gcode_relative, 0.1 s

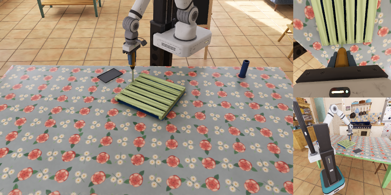R 59 -508 945, -1 0 -100, 22 -98 0, 29. Base. Camera 957 -1316 1672, -54 55 -64, 72 69 0

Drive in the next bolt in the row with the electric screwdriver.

G91 G1 X0.0 Y0.0 Z0.0 A0.0 B0.0 C0.0 S8.8
